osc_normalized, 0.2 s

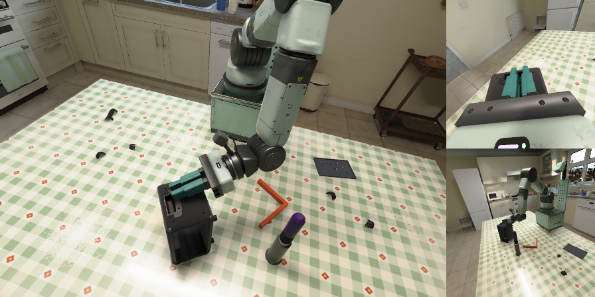R 506 -70 225, 59 -76 -29, -79 -61 0, 11. Camera 764 76 651, -70 -14 -70, -28 95 9

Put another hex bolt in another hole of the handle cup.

[-0.016, 0.020, 0.062, 0.000, 0.000, 0.000, 0.55]
